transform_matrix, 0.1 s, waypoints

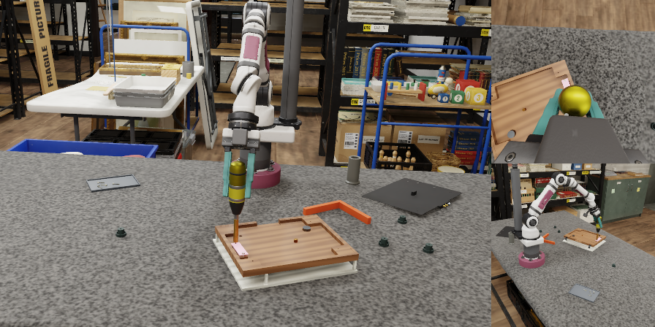R 540 -27 174, 45 -3 -89, -7 -100 0, 37. Camera 1596 27 608, -94 -3 -33, -5 100 4
matrix: 0.889 -0.069 0.452 0.540 -0.062 -0.998 -0.031 -0.027 0.453 -0.001 -0.892 0.174; gripper: 0.037

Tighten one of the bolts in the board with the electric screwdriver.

matrix: 0.889 -0.074 0.451 0.540 -0.067 -0.997 -0.032 -0.027 0.452 -0.002 -0.892 0.175; gripper: 0.001
